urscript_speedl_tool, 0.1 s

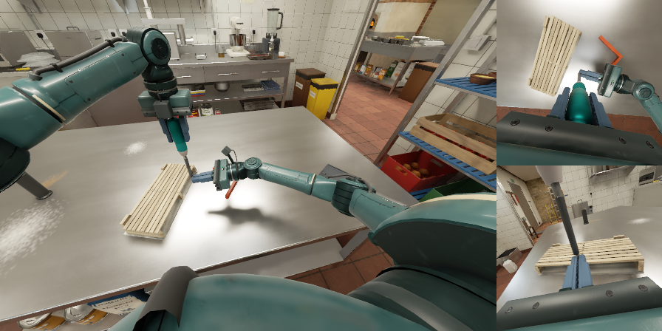R -186 428 404, -98 16 -9, -9 0 100, 2. L -197 254 403, 0 100 1, 100 0 9, 35. Base. Head -21 42. Camera 528, 0 67 74, 100 0 0

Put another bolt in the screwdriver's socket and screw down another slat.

speedl(in_tool([0.001, -0.006, 0.003, 0.00, 0.00, 0.00]), a=5) # right
rq_move(255) # right
speedl(in_tool([0.000, 0.000, 0.000, 0.00, 0.00, 0.00]), a=5) # left
rq_move(255) # left
set_base([0.000, 0.000, 0.00])
set_head([0.00, 0.00])
